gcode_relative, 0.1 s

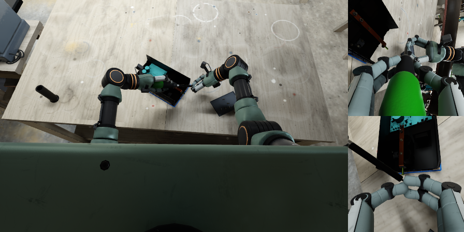R 546 -89 98, 5 64 -77, 82 -47 -33, 0, tips 0 -5 130, 12 4 131, -12 3 131. L 508 35 187, 28 -79 -55, 4 -56 83, 20, tips 0 19 145, 12 -17 146, -12 -19 146. Base. Camera 110 1 830, 36 0 -93, 1 -100 0

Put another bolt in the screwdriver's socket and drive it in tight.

T1 G91 G1 X0.0 Y0.0 Z0.0 A0.0 B0.0 C0.0 S1.2
T1 M100 (thumb) 0.0 -3.5 0.4
T1 M100 (index) 0.0 3.5 0.4
T1 M100 (middle) 0.0 3.6 0.0
T2 G91 G1 X-0.2 Y2.9 Z2.8 A0.0 B0.0 C0.0 S5.1
